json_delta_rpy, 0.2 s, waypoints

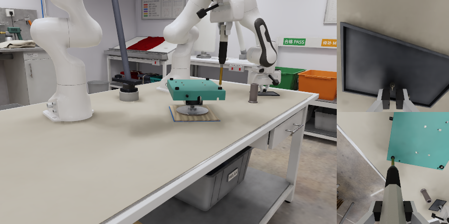R 533 3 349, 4 4 -100, -83 56 -1, 28. L 459 656 20, -4 3 -100, -52 -85 0, 8. Camera 1067 -963 345, -61 74 -28, 77 64 2

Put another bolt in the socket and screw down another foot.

{"right": {"position": {"x": 0.1, "y": -0.1, "z": 1.0}, "grip": 0.00}, "left": {"position": {"x": 0.1, "y": -0.1, "z": -2.0}, "rotation": {"roll": 0.0, "pitch": -0.1, "yaw": 0.0}, "grip": 0.23}}
